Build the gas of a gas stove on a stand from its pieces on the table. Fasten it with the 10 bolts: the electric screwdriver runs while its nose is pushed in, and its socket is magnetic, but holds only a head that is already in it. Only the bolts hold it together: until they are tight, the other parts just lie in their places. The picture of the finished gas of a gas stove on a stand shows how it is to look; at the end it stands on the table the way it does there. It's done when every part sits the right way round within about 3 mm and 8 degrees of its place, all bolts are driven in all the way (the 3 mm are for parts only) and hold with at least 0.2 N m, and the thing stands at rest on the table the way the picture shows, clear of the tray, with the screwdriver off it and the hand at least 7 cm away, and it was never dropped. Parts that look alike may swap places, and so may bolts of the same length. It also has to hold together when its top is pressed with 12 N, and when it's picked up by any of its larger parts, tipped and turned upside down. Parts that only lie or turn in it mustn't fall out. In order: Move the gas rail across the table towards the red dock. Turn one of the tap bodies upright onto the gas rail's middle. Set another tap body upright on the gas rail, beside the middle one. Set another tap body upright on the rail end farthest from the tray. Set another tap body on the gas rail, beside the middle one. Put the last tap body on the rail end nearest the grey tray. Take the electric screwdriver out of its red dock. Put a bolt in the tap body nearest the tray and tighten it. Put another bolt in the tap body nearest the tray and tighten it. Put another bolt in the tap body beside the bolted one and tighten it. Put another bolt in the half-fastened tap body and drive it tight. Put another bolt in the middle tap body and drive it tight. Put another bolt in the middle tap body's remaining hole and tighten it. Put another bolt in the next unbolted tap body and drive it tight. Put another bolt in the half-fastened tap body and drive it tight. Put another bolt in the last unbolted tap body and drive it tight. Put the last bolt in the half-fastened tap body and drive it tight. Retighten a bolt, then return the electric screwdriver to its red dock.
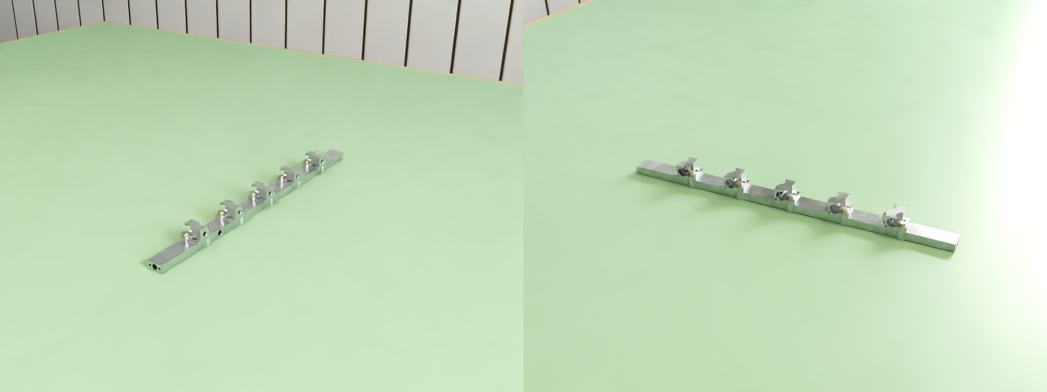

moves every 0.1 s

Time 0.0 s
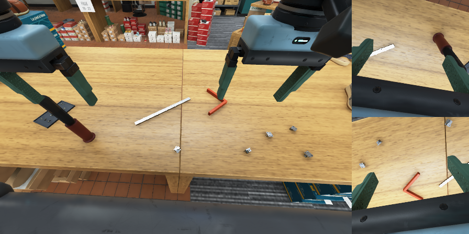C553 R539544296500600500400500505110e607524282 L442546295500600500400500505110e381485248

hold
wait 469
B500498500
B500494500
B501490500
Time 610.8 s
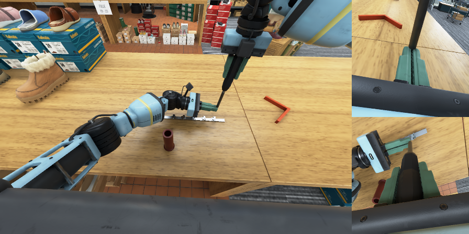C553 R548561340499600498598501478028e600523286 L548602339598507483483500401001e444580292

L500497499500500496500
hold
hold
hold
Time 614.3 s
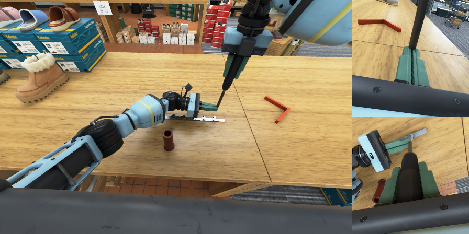C553 R548560340499600497598501478028e600522286 L548602339599504483483500401001e445581292

hold
L500500500500500500514
L500500499500500500508
hold
hold
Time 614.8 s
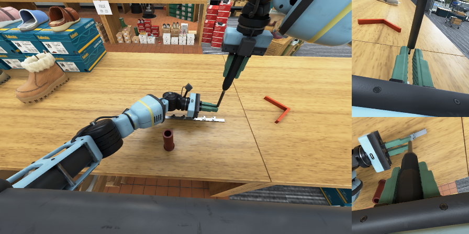C553 R548560340499600498598501478028e600522286 L548602339599504483483500401008e445581292

L499500500
L494501501500500502500
L487502502500500504515
L483506501501499511500
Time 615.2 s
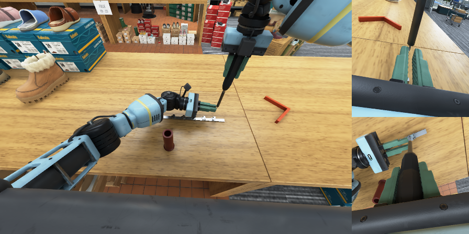C553 R548560340499600498598501478028e600522286 L545602340598507483483500401014e442581292

L483512497502498519518
L485517495503497525500
L488520496504496527500
R500505499 L493521498504496526500
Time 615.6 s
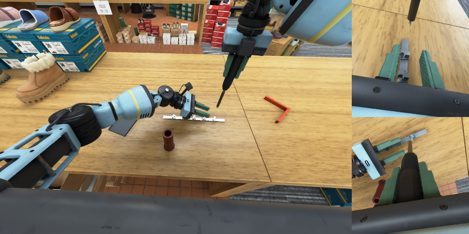C553 R548560340499600498598501478028e600522286 L539609338591540489488499401032e430569297

R499512499 L497522499503497525500e511456514
R499522499 L499520500502497520500
R498530499 L498515502502498514500
R498529499 L499513501501499508500
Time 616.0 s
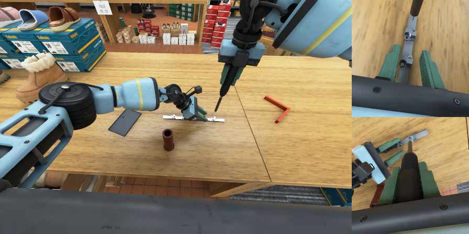C553 R547570339499600498598501478028e601527286 L538617338576565495493500400032e435555302

R499521499 L500510500
R500515499 L500506499
R500511499 L500502500500500500468
R500506500
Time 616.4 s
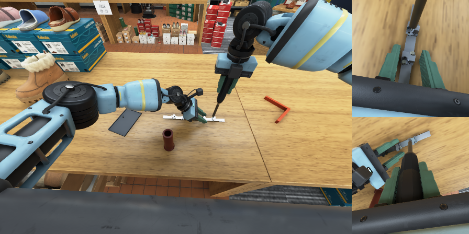C553 R547578339499600498598501478028e602531286 L538620338574567495493500400028e437556302

hold
hold
hold
hold
hold
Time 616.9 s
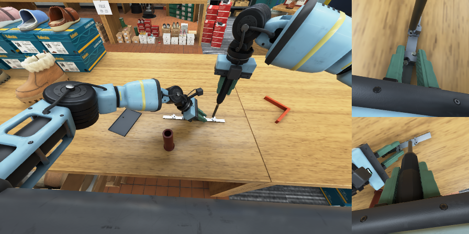C553 R547578339499600498598501478028e602531286 L538620338574567495493500400019e437556302

hold
hold
hold
hold
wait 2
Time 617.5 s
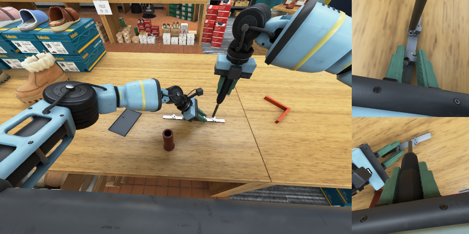C553 R547578339499600498598501478028e602531286 L538620338574567495493500400019e437556302

hold
hold
hold
hold
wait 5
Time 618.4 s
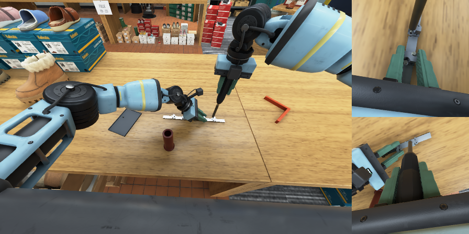C553 R547578339499600498598501478028e602531286 L538620338574567495493500400019e437556302

hold
hold
hold
hold
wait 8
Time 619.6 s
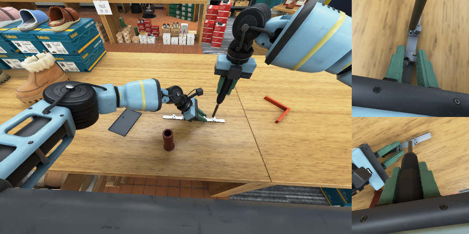C553 R547578339499600498598501478028e602531286 L538620338574567495493500400019e437556302

hold
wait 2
R500500500
R501501500
R501502500
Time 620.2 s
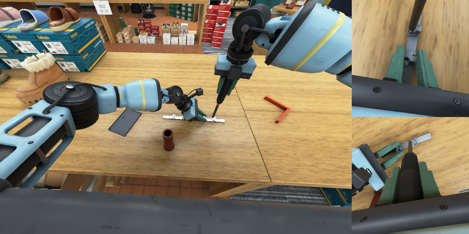C553 R547579339499600498598501478028e602531286 L538620338574567495493500400019e437556302

R500502500
R499503500
R499503500
R500499500
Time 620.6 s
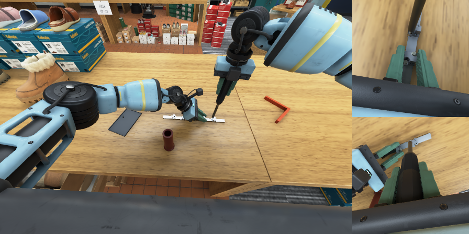C553 R547580339499600498598500478028e602532287 L538620339574567495493500400019e437556302

hold
hold
hold
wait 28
R499499499
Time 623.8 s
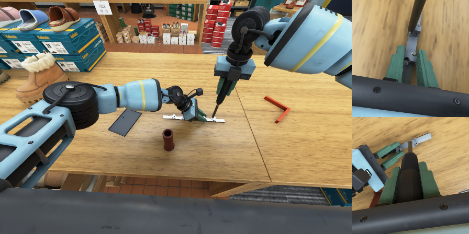C553 R547579339499600498598501478028e602532286 L538620338574567495493500400019e437556302

R499500499
R500500499
R500500498
hold
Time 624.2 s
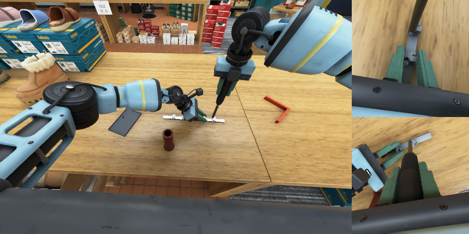C553 R547580339499600498598501478028e603532286 L538620338574567495493500400019e437556302

R500500499
R500501500
R500501501
R500502501
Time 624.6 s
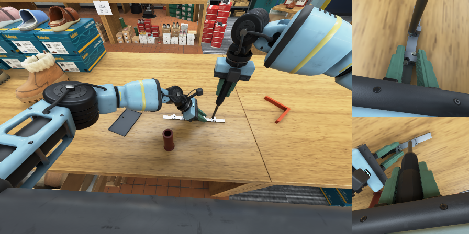C553 R547580339499600498598501478028e603532286 L538620338574567495493500400019e437556302

R500502500
R500503500
R500503500
R500499500
hold
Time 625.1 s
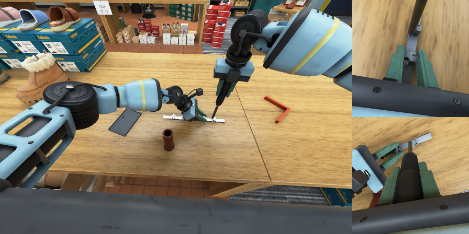C553 R547581339499600498598500478028e603533286 L538620338574567495493500400019e437556302

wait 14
R500501500
R500504500
R500507500
R500507500
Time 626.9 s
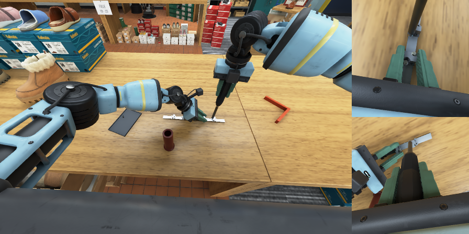C553 R547582339499600498598501478028e603533287 L538620339574567495493500400019e437556302

hold
R500506500
hold
R500506500
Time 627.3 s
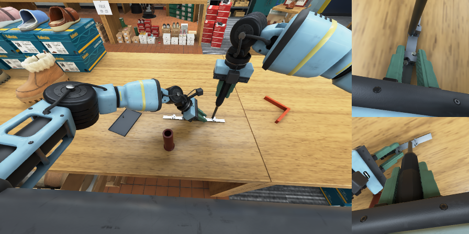C553 R547582339499600498598500478028e603533287 L538620339574567495493500400019e437556302

R500506500
R500507500
hold
hold
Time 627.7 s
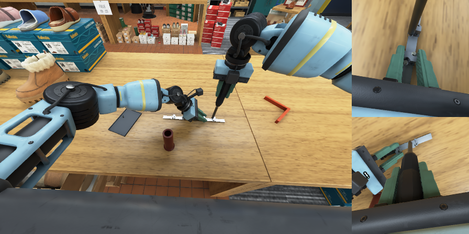C553 R547582339499600498598500478028e603533287 L538620339574567495493500400019e437556302

R500507500
hold
R500507500
hold
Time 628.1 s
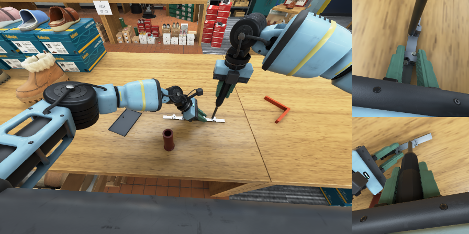C553 R547583339499600498598500478028e603533287 L538620339574567495493500400019e437556302

R500507500
hold
R500507500
hold
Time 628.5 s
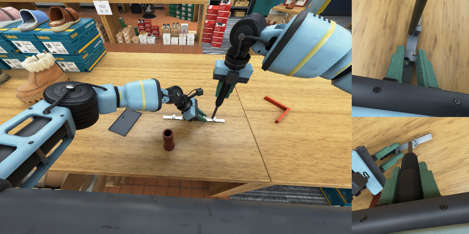C553 R547583339499600498598500478028e603534287 L538620339574567495493500400019e437556302

R500507500
hold
R500507500
hold
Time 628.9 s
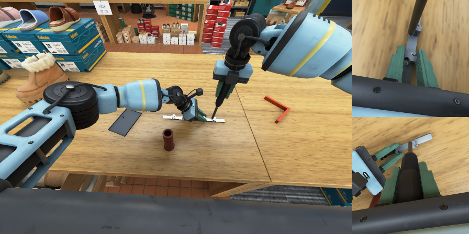C553 R547583339499600498598500478028e603534287 L538620339574567495493500400019e437556302

R500507500
R500508500
hold
R500507500
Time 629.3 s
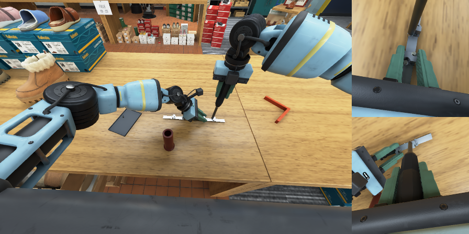C553 R547583339499600498598500478028e603534287 L538620339574567495493500400019e437556302

hold
R500507500
hold
R500507500
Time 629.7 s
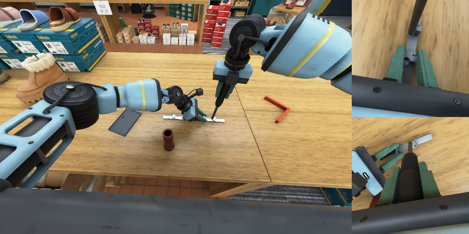C553 R547583339499600498598500478028e603534287 L538620339574567495493500400019e437556302

hold
R500507500
hold
hold
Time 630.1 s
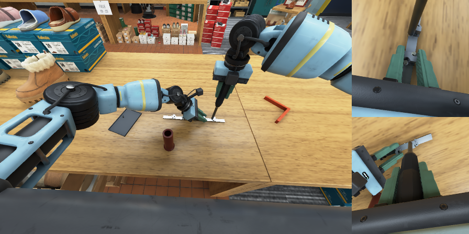C553 R547583339499600498598500478028e603534287 L538620339574567495493500400019e437556302

hold
hold
Re498540502
hold
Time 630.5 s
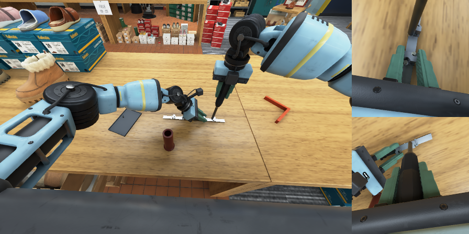C553 R547583339500600498598500478028e602539287 L538620339574567495493500400019e437556302

hold
hold
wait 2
R500507500
R500504500
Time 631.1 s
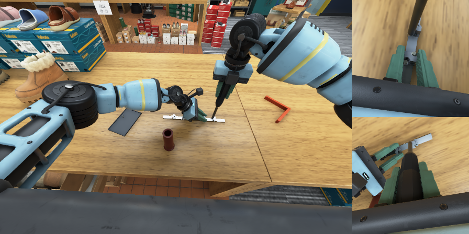C553 R547583339499600498598500478028e602542287 L538620338574567495494500400019e437555302

R500498500
R500492500
R499488500
R498476500e499479500
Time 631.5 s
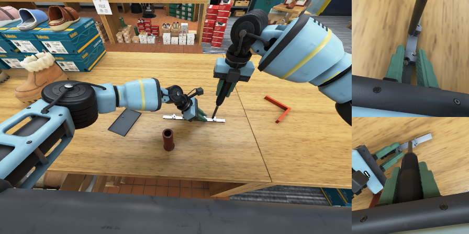C553 R547580339499600498598500478028e601541287 L538620338574567495493500400019e436555301

R499466501e498469500
R502458500e499463498
R505455496e501460494
R509459494e504465491
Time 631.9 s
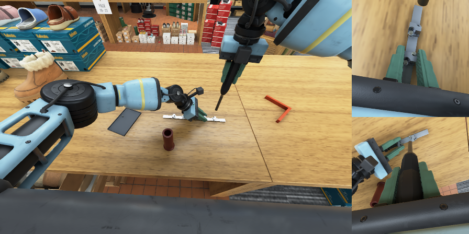C553 R547563338499600498598500478028e601526286 L538620338574567495493500400019e437556302

R511474493e508475490
R510490494 L499503499500500500515
L500500501500500500513
R501501499
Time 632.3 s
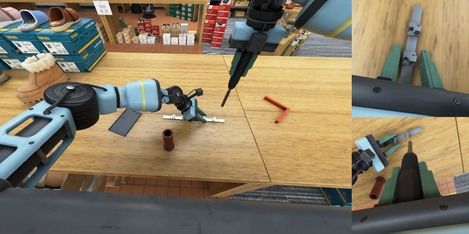C553 R551556336499600498598501478028e604520284 L538621339574567495493501400029e437557302

L500499500
L499494499
L497487499501500501500
L490477501504503503500
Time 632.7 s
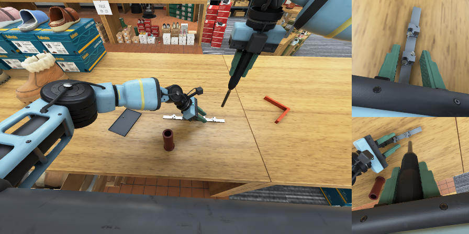C553 R551557336499600498598501478028e604520283 L537619338574567495493500400032e436554302

L481469502507507507503
L470472502509509510495
L459482502510511511500
L451492502510512511491
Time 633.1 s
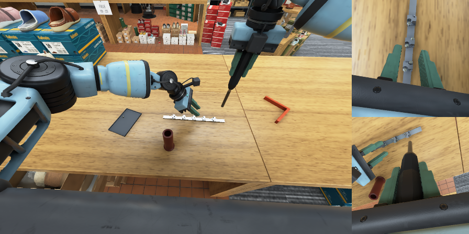C553 R551557336499600498598501478028e604520283 L524607339564577496480512403027e427540303

L448497502509511510500
L448500502508511510500e472484494
Re500497499 L448501502507512510500
L449501501507512510496
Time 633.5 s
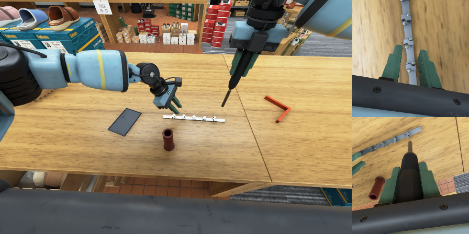C553 R551556336499600498598501478028e604519283 L505606340552585497463519409026e415532300

L449500502507512510500
L448503501506512511500
L448500503506512510500
L448501502505512510495e478491489
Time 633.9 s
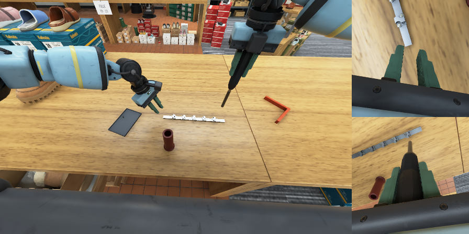C553 R551557336499600498598501478028e604519283 L479607341537593498442521421022e403529295

L447502502504512510500
L447501502504513511500
L447502502504513511500
L447502503503513511496e483494489
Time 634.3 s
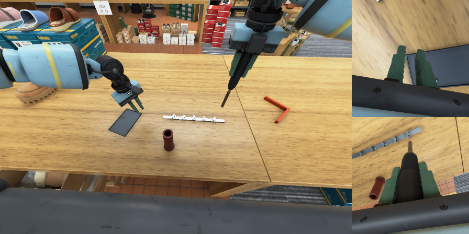C553 R551557336499600498598501478028e604519283 L456607342521598499426516435017e394527290

Re500500500 L447504502503513511500
L454510502503514511500e490499493
L465521499501514511500e496509498
Re500497499 L480520502501511509500e499513502
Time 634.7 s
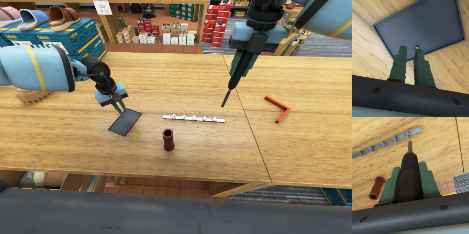C553 R551555336499600498598501478028e604519283 L436610342505600500412505453013e389526286

L491521500500506506500
L499512502501502502503
L500510498
L501501501501500500495
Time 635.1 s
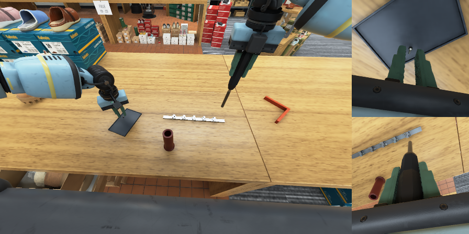C553 R551557336499600498598501478028e604519283 L433619343500600499409500458016e390531288

hold
hold
hold
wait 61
L500504498
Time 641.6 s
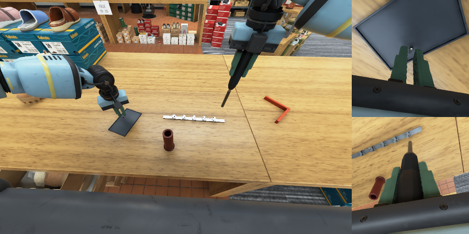C553 R551557336499600498598501478028e604519283 L434619343500600500409500458011e390531288

L500509496
L500511497
L500509498
L500505499
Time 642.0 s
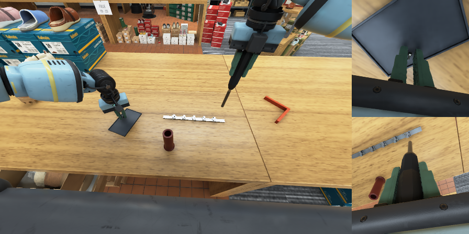C553 R551557336499600498598501478028e604519283 L434622342500600500409500458011e390533288

hold
L500500500500500500489
hold
hold
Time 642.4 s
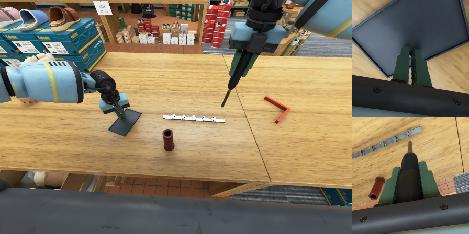C553 R551557336499600498598501478028e604519283 L434623342500600500409500458006e390533288

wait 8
L500499500
L501496499
L503492498
L506495496
